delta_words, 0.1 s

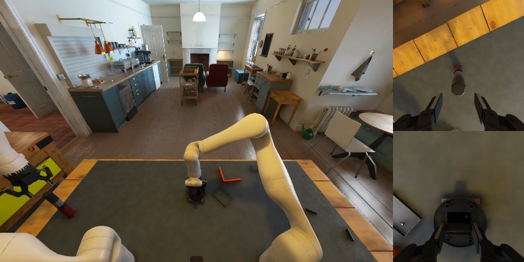R -1 772 468, 7 100 -1, -99 7 9, 48. L -729 568 346, 0 100 0, 43 0 91, 57. Camera 843, 0 58 82, 100 0 0

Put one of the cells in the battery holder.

R left 1 down 3 near 1 close 10 L right 0 tipaway 0
